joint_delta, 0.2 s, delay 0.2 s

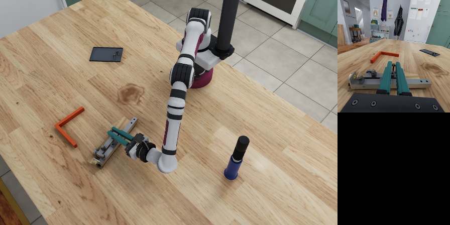R joints -33 83 56 -109 122 -81, 470 39 72, 17 -98 -14, -98 -17 1, 11. Camera 710 585 940, -41 -43 -80, -72 69 0

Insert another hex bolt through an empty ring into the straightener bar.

R500506494503497501496
